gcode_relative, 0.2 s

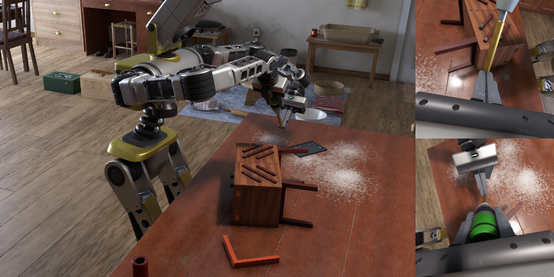R 402 139 310, 0 58 -81, 100 0 0, 37. L 401 233 190, 0 -74 -67, -100 0 0, 1. Base. Camera 987 -1352 885, -45 79 -41, 86 50 2

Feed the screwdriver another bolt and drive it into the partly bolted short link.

T1 G91 G1 X0.4 Y0.2 Z-0.3 A0.0 B0.0 C0.0 S0.0
T2 G91 G1 X0.0 Y0.0 Z0.0 A0.0 B0.0 C0.0 S0.0
